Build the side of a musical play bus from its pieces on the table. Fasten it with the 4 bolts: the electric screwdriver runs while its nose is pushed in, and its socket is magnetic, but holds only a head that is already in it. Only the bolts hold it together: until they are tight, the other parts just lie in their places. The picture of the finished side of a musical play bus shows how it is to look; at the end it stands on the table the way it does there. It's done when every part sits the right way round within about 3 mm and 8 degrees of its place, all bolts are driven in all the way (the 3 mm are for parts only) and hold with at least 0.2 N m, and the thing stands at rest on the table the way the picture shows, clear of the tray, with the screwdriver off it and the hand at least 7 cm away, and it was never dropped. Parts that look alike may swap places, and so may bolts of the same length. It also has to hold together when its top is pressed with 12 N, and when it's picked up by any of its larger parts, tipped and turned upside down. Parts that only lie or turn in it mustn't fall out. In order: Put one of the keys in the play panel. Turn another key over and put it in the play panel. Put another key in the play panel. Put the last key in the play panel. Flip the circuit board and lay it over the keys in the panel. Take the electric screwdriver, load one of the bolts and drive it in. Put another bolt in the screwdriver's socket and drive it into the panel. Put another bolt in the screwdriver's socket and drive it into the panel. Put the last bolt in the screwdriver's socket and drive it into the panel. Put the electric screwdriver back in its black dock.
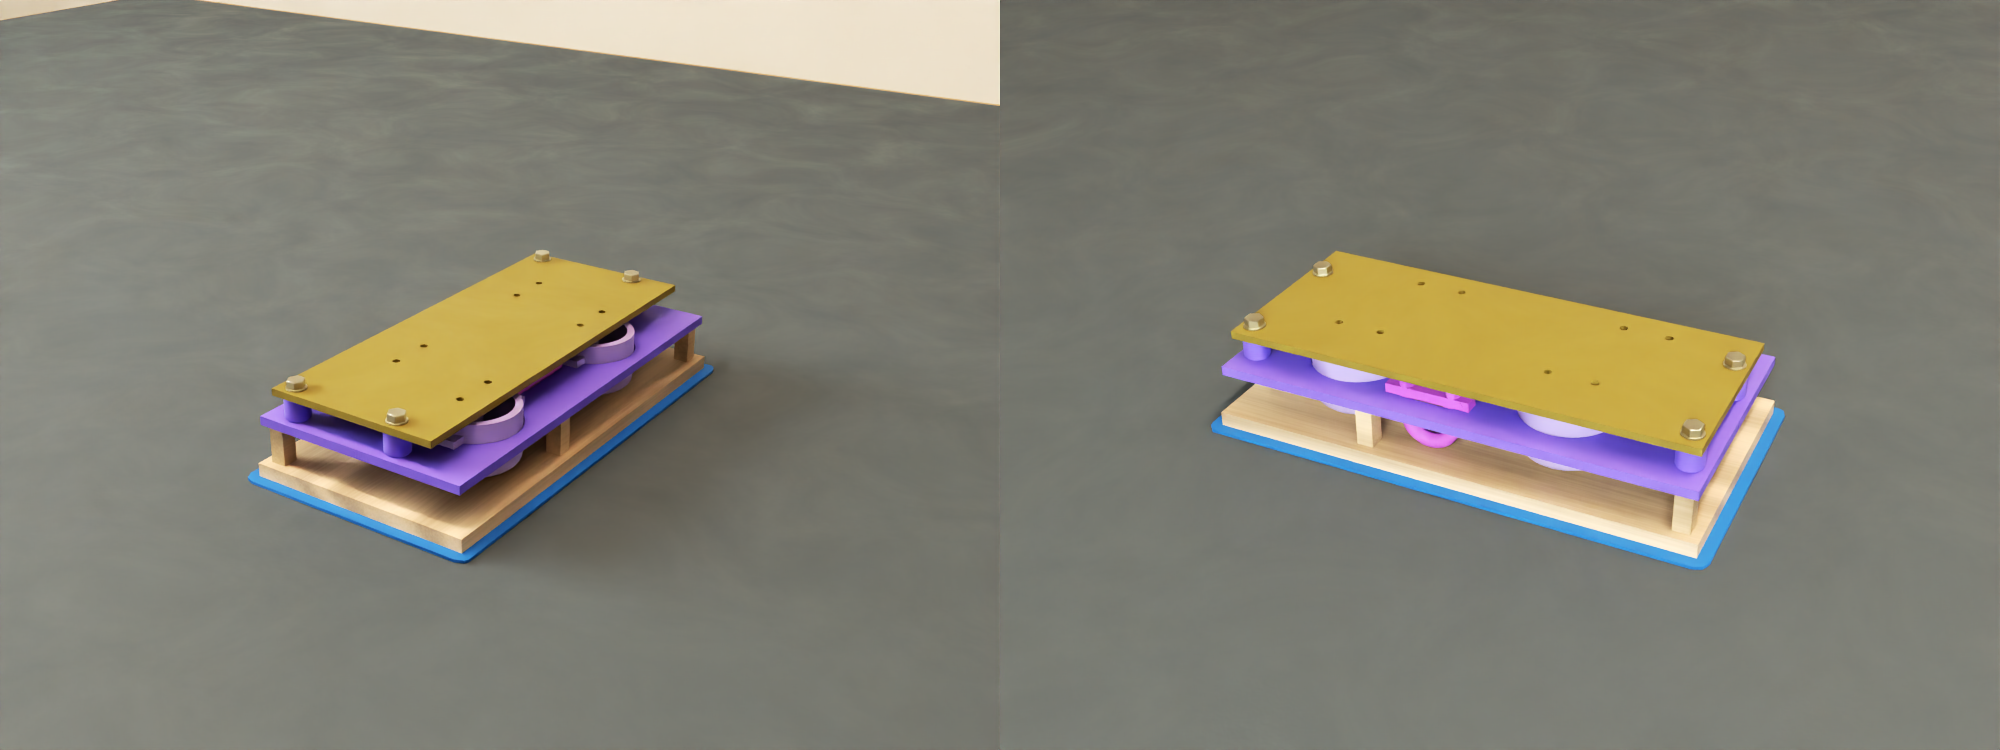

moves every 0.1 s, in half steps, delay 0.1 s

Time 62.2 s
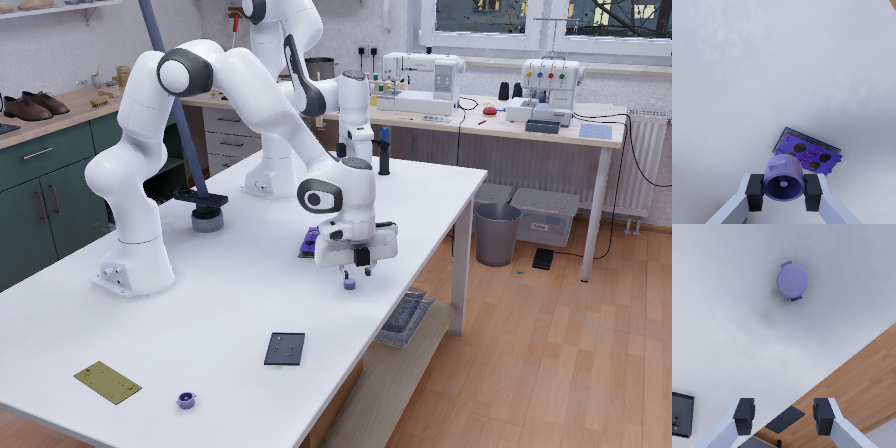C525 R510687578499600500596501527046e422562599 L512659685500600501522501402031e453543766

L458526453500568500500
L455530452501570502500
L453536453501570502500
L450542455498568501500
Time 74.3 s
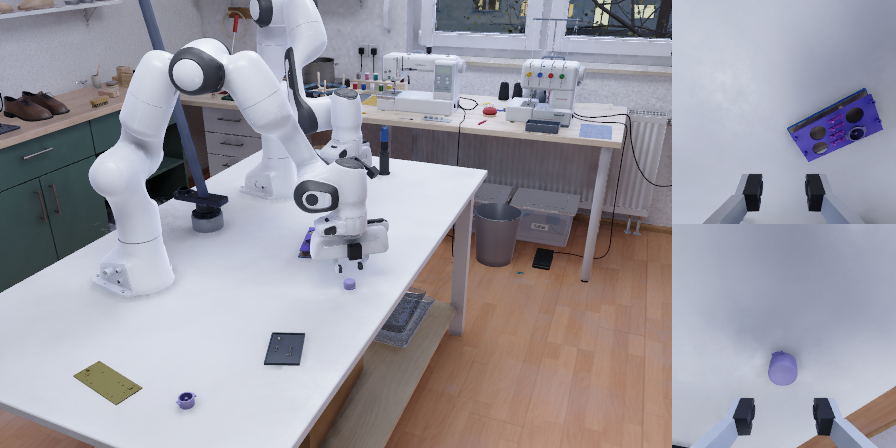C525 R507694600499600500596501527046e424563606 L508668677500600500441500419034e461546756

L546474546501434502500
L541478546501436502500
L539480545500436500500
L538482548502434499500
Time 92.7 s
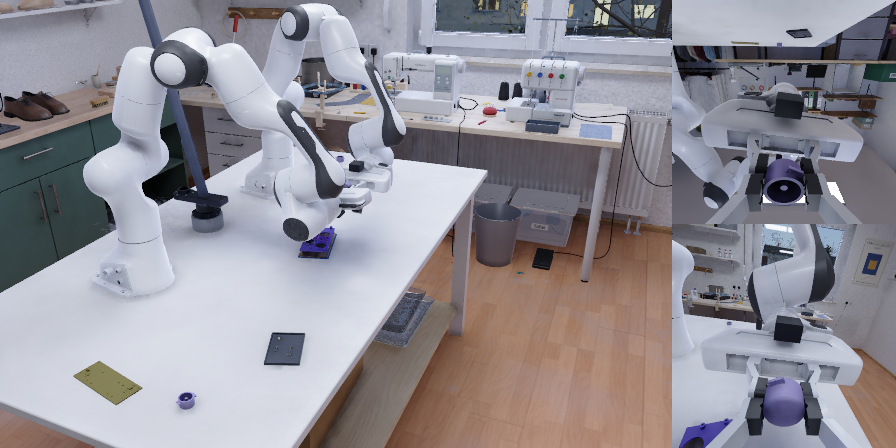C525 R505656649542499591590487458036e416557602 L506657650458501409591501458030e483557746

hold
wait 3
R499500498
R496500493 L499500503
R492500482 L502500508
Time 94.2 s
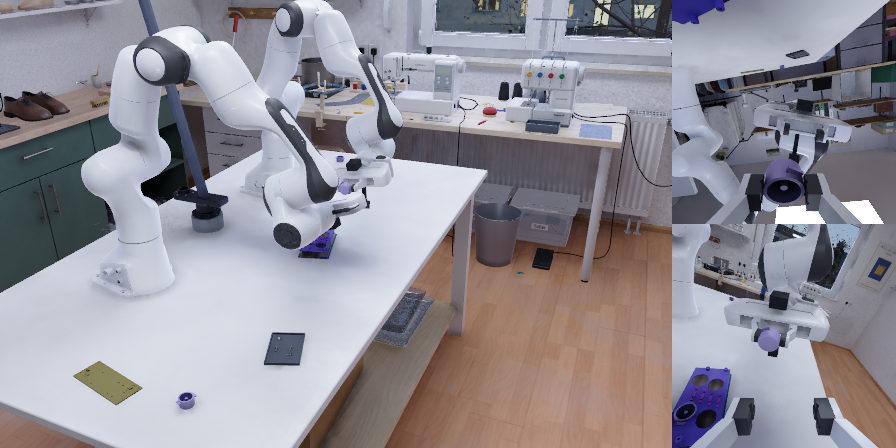C525 R501657626540511591587465466046e411555597 L505660654456519412586480453030e478553748

R499512391452488463500 L478528494522518440500
R495514393452486463500 L478528494523520439500
R493516392453482464500 L477530492523522442500
R488518392454480466500 L477530492522528444500
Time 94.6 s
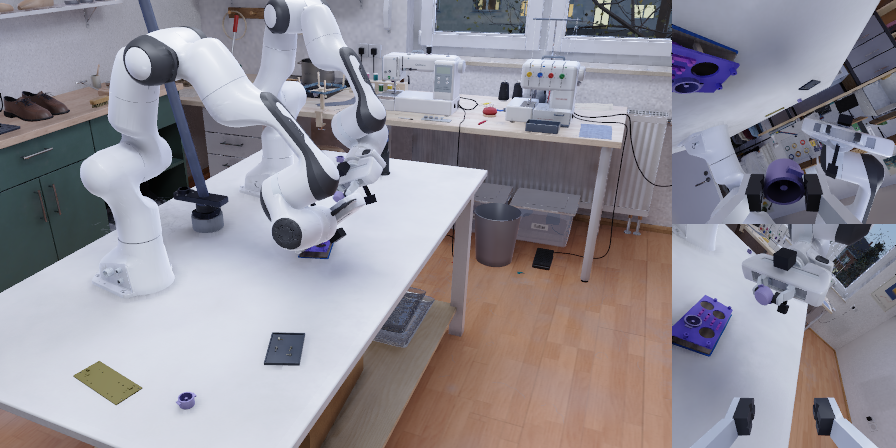C525 R500660603538530588575434490046e409555593 L501666653460549422565455438030e471551748

R484518397455480468500 L478534494525532445500
R479518400456478470500 L478534494526534447500
R474520400457474471500 L478534494526536451500
R469520398457470471500 L479534496527538453500
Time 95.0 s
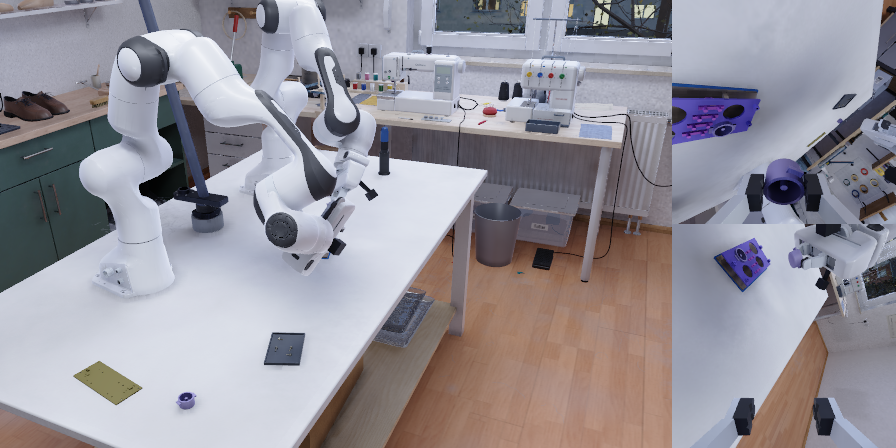C525 R497663581535549580555420525046e408555590 L497672652469575441528448419030e467551744

R463522400457468471500 L479538496529542457500
R457522402458466473500 L477540496530544458500
R453524403459464475500 L477540496530544463500
R452522405460462477500 L478540498530544467500
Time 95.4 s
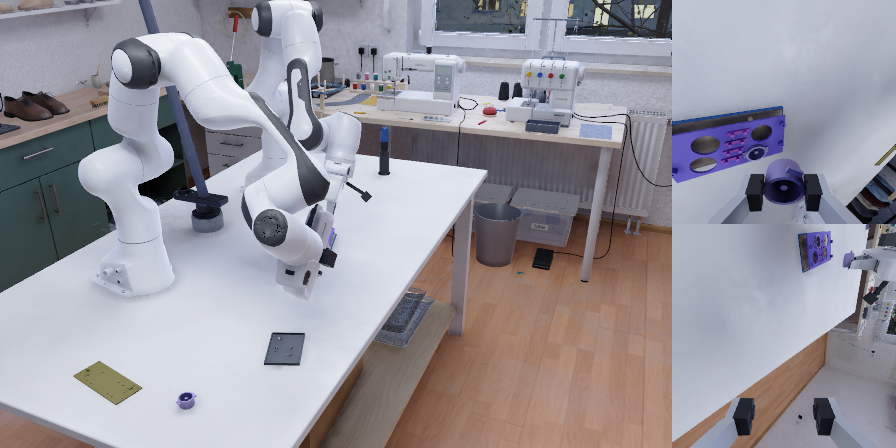C525 R489668559530566569527425560046e407556586 L493680651481592467487464408030e464553738

R448522406459462479500 L481542499530542472500
R444524412463460482500 L484544500526538477500e474522457
R443526417464460485500 L487540501520530482500
R442528420465458487500 L491536500516520487500
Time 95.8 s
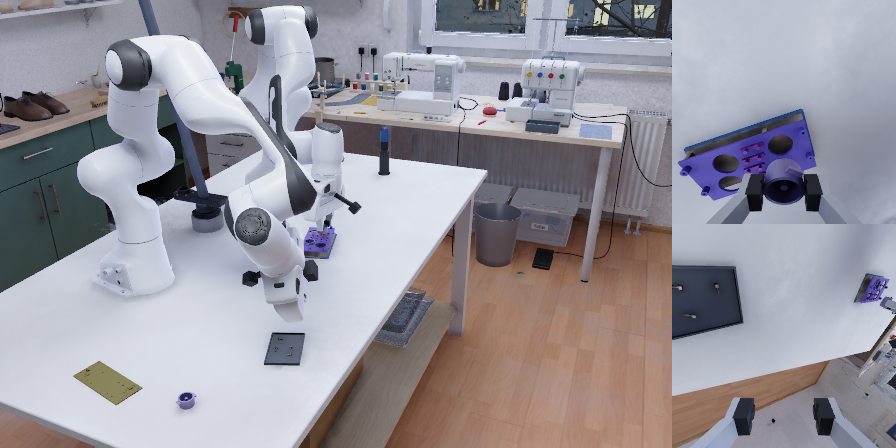C525 R478672539524579556495444582046e406557582 L489689651494599492453490412030e460557730

R438526420465456487500 L495530498510512492500
R429528418465454490500 L496524500505508497500
R428528419466454492500 L498514501
R426530424467452493500 L500508500
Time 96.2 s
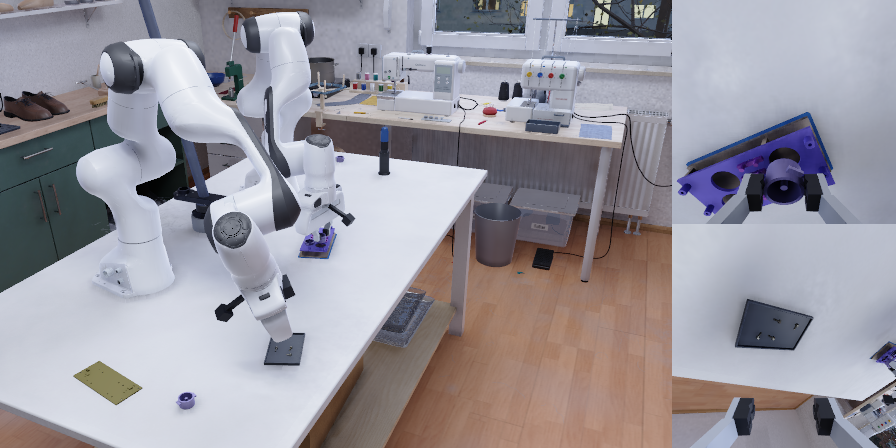C525 R465678522516590541462467586046e404558579 L487695651500600500443500418030e458561725

R421532427469450497500
R419534433470450499500
R414534436470450500500
R415534442473452501500
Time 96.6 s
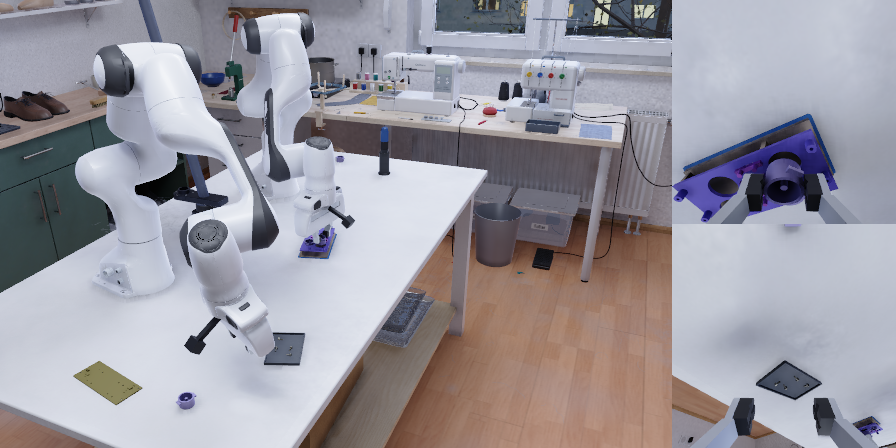C525 R448685506508597524431488571046e402559575 L487696651500600500443500418030e458561724

R422532450477456504500
R433528457480460504500
R443522463481466503500e500508488
R452516472483476503500
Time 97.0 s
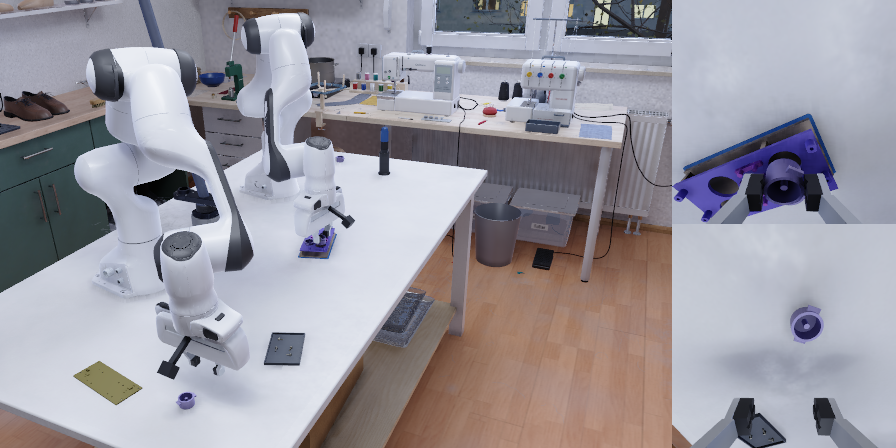C525 R432691495502600509411497545046e400561571 L488696651500600500443500418030e458561724

R468512483489484501500
R483508489494492501500
R493504495
hold
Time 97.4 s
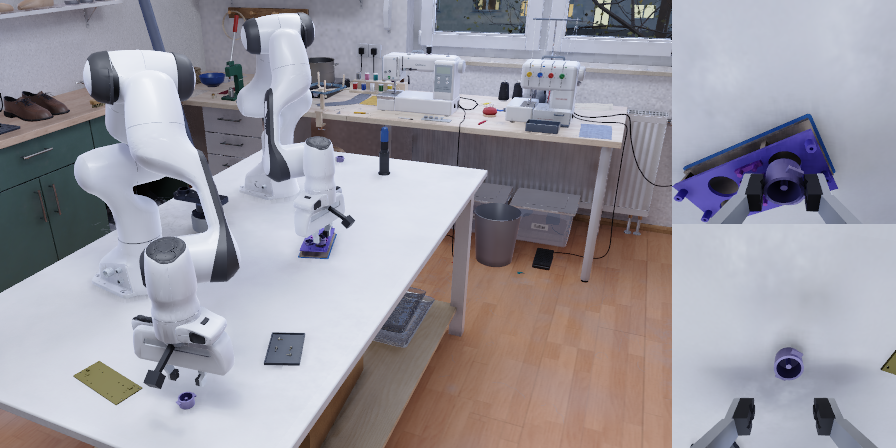C525 R425693490500600501405500532046e400562569 L487696651500600500443500418030e458561724

R500500500500500500500
hold
hold
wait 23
L499504498
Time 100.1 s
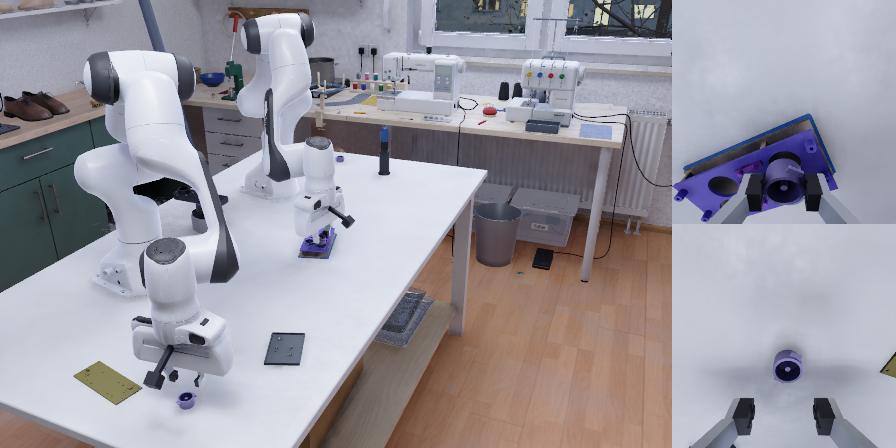C525 R424694490500600501405500531046e400562569 L487696651500600500443500418030e458561724

L499508498500506500500
L499508498500520500500
L501506497500536500500
L501506497500544500500
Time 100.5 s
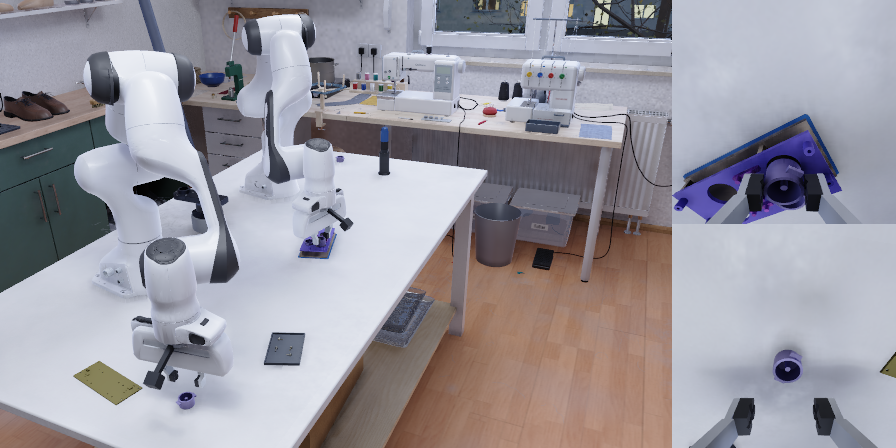C525 R424694490500600501405500531046e400562569 L487698651500600500435500424030e459562723

L499506498500550500500
L497504499500552500500
L496504497500550500500e509502500
L499508498498538501500
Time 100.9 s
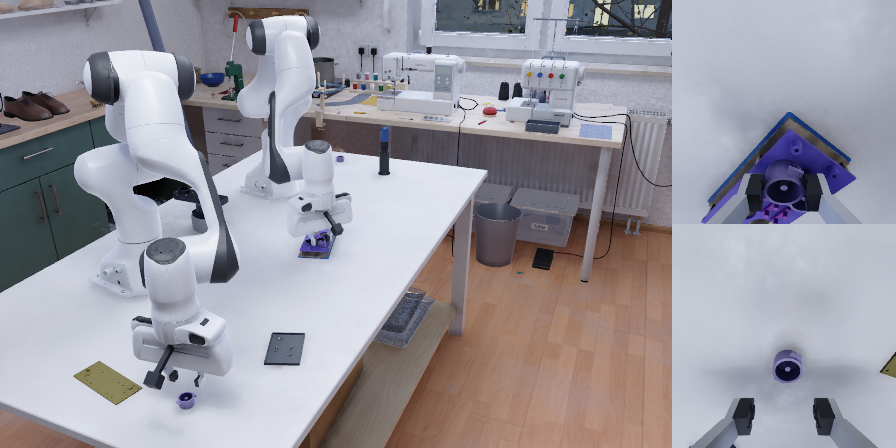C525 R424694490500600501405500531046e400562569 L487699650500600500412500453030e462563724

L499508498498522501500
L500510500500510500500
L500508500
L500506500
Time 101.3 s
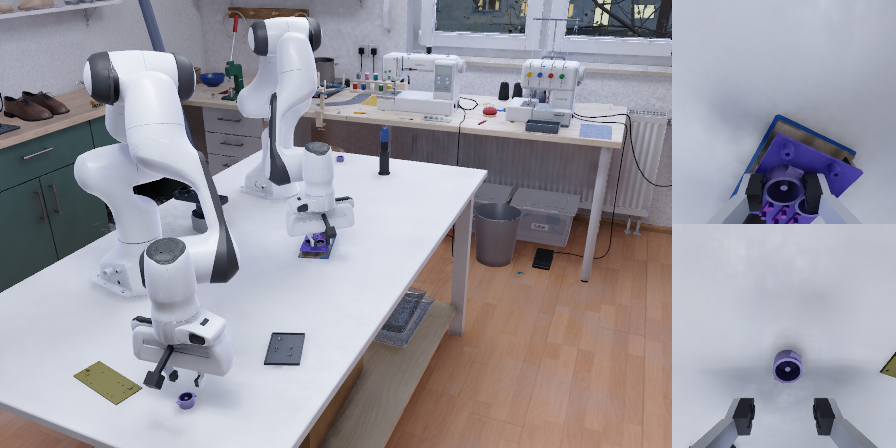C525 R424694490500600501405500531046e400562569 L487700650500600500405500468030e463564723

L500504500
hold
L500502500
hold
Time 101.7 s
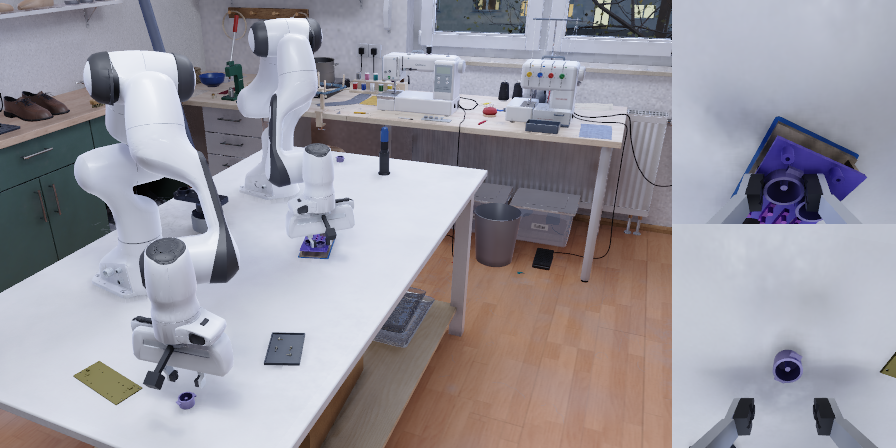C525 R424694490500600501405500531046e400562569 L487701650500600500406500467030e463564722

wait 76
R500500500500504500500 L500500500500500500514
R500502500500512500500 L500500500500500500503
R497504499500526500500
R497508499500542500500
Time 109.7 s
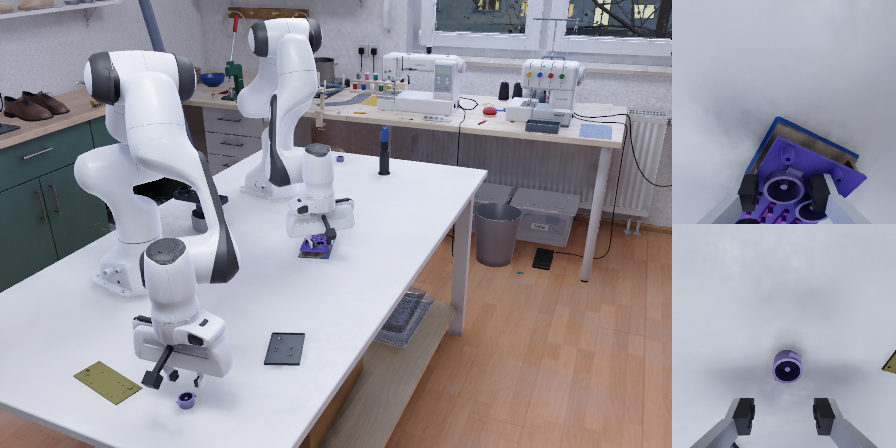C525 R424694490500600501407500537046e400562569 L487701650500600500406500467044e463564722

R496510497500554500500 L500498500
R497512499500558500500 L500494500
R496512497500558500500 L500486500
R499514498500554500500 L500478500
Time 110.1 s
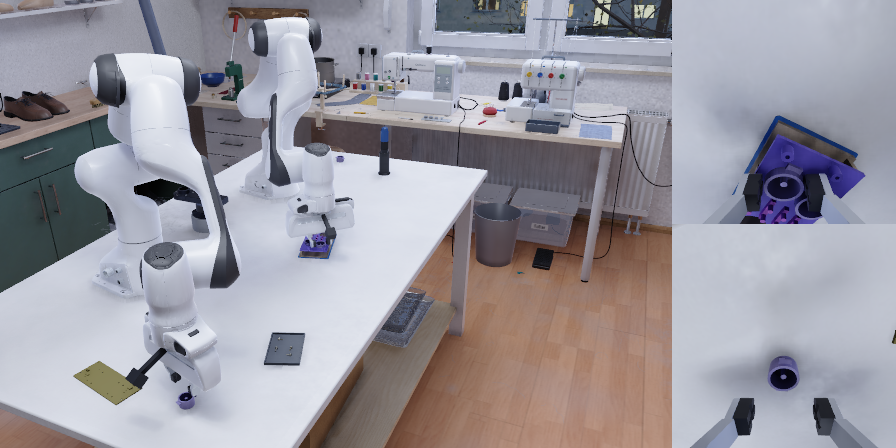C525 R423696490500600501429500570046e403564569 L487700650500600500406500467033e463564723

R496518497498544501500 L505468504500496500500
R497524499498530501500 L513456511500492500500
R499524498500516500500 L524450519500488500513
R499522498 L532448525501482502500
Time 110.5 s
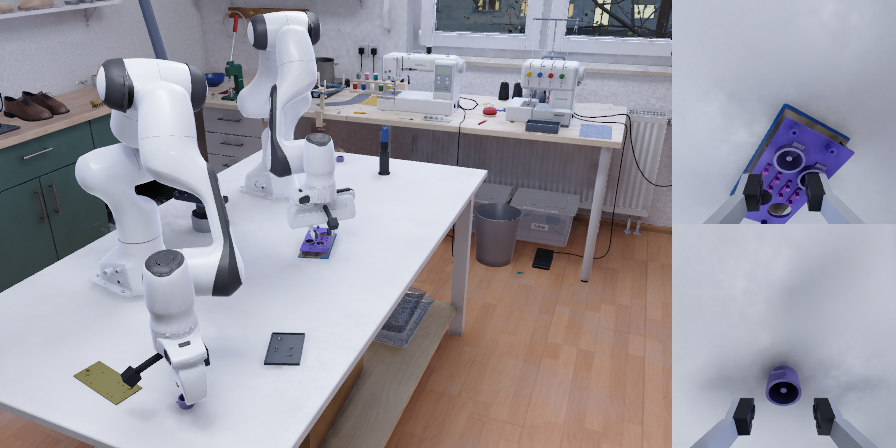C525 R423700490500600500452500588046e406566568 L489693652500600499407500464033e462560727

R500516500 L544448535501476502500
R501510502 L557444546500468500500
R500506500500500500474 L569444554500462500500
L574442555500460500500
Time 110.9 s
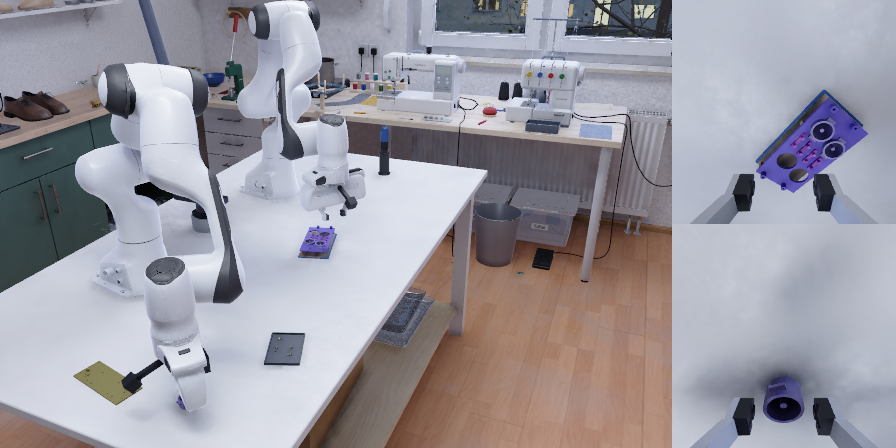C525 R423703490500600501453500588046e407569566 L499681660500600499416500446046e462553737

L578444558503460501500
L576444559503460501500
L576444559501460502500
L574442560500460500500
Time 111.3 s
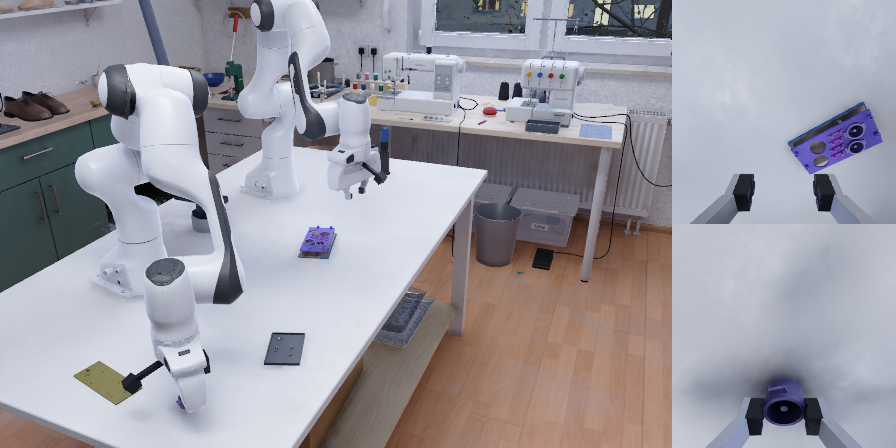C525 R423704489500600501453499588030e407569566 L515669672500600500436500424046e462548749

L572446563500458500500
L567450568500458500500
L564454574502456499500
L560458579502456499500
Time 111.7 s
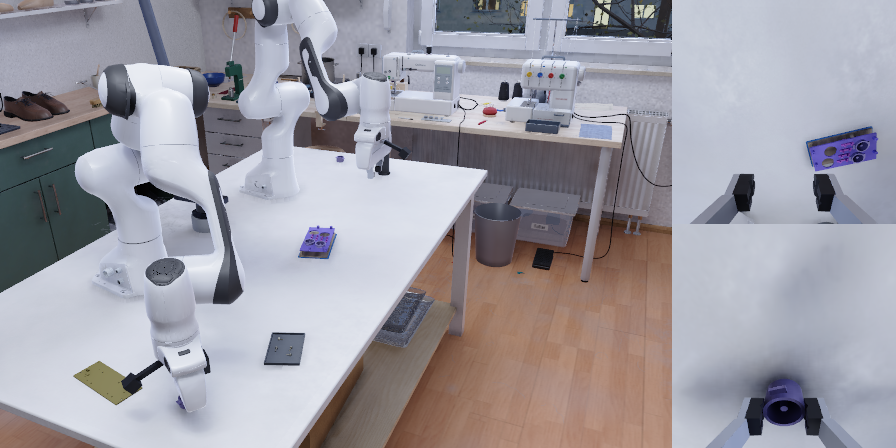C525 R423704489500600501453499588030e407569566 L529658686500600499462499407046e461545759

L554464582501456502500
L550470582501456502500
L547474586500456500500
L545474589500454500500
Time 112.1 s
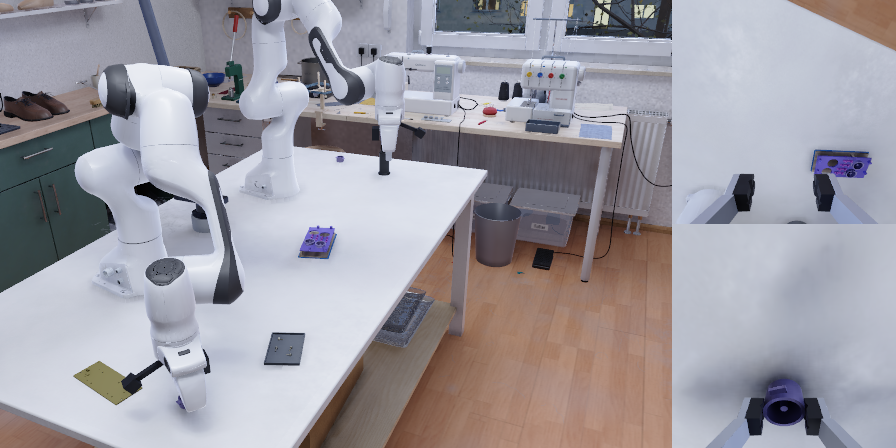C525 R423704489500600501453499588030e407569566 L541651703500600499494499400046e459543768

L545472594500452500500
L543472595502452499500e492498539
L541474599503452501500
L536478599501452502500
